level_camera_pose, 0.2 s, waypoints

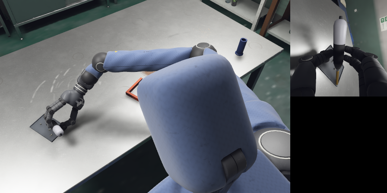R -401 934 641, -57 47 -67, -61 -79 -4, 26, tips 0 -25 176, 15 24 177, -15 24 177. Base. Camera 997, 0 76 65, 100 0 0
R400734410443547433439421496026t500500500i500500500m500500500 B500500500

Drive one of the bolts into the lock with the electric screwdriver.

R400733411447554434435425491011t500528488i500478492m500476491
